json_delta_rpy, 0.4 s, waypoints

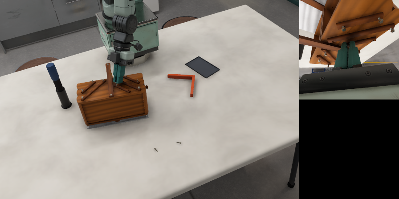R 370 -172 181, 29 -36 -89, 84 53 6, 6. Camera 1240 -337 920, -67 22 -70, 39 92 -8

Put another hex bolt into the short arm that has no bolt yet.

{"arm": {"position": {"x": 0.0, "y": 0.1, "z": -3.8}, "rotation": {"roll": 0.0, "pitch": 0.0, "yaw": 0.1}, "grip": 0.00}}
